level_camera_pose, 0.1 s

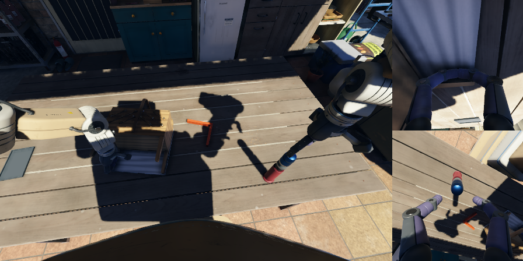R 303 420 231, -2 100 3, -87 0 -50, 61, tips 0 -39 146, 0 39 147. L -361 675 290, -23 97 3, -12 1 -99, 0, tips 0 6 129, 0 -4 130. Base. Head 0 55. Camera 680, 0 82 57, 100 0 0
R576605308498600503413500450061t500500500i500500500 L410669323477597503488501401000t500500500i500500500 B500500500 E500500

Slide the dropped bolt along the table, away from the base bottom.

Lt500499499i500503498
